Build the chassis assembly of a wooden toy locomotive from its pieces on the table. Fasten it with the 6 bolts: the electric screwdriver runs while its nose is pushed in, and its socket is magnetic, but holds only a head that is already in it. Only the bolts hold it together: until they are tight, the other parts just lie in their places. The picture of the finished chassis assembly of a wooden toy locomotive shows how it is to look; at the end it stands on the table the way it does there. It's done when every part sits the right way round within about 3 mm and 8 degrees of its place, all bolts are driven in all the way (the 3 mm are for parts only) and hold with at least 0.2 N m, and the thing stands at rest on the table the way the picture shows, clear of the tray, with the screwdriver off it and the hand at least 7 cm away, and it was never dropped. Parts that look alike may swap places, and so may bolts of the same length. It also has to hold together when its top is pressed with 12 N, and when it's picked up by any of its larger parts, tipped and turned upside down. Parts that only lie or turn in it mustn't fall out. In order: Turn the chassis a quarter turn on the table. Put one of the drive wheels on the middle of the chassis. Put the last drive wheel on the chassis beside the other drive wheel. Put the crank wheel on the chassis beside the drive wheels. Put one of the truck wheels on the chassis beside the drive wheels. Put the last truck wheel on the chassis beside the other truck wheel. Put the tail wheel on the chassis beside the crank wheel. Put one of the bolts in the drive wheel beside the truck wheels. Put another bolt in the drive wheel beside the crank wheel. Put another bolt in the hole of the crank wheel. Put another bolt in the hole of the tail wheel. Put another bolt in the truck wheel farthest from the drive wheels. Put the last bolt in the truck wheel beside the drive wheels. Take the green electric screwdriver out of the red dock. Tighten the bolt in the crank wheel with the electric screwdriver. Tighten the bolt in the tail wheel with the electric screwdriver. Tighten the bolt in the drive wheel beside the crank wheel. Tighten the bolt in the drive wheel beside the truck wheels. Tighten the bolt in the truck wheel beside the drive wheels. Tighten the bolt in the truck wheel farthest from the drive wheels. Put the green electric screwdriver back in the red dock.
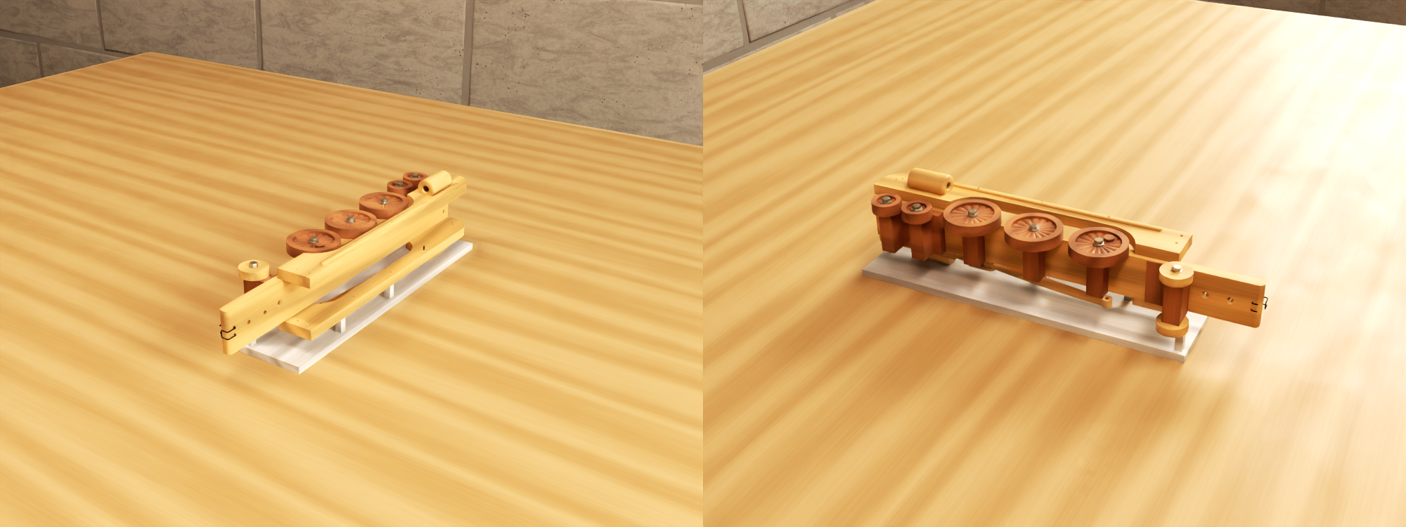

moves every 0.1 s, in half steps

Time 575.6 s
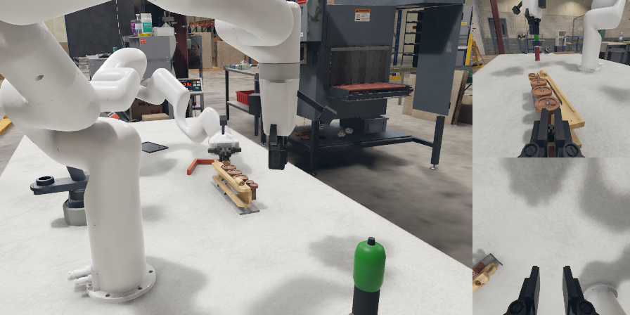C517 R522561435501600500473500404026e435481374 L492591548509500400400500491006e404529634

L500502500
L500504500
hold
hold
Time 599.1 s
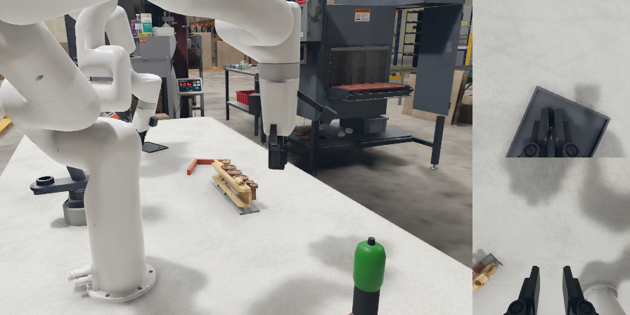C517 R522561435501600500473500404026e435481374 L397608656471595510533500594006e392475584

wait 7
L500502500
hold
L500504500
L498504499500500500505
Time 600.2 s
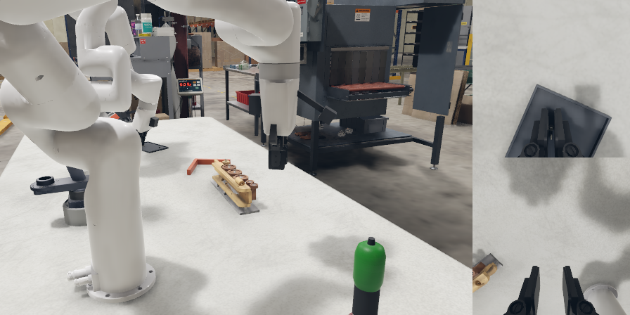C517 R522561435501600500473500404026e435481374 L398608656471595510533500594006e392475584

hold
L498502499
hold
L500500497
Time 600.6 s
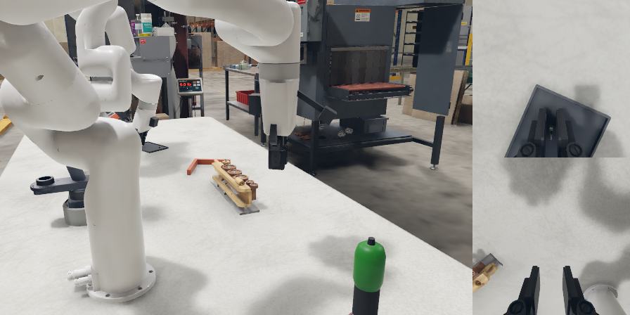C517 R522561435501600500473500404026e435481374 L397608656471595510533500594011e392475584

hold
L500502500
hold
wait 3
Le514500501
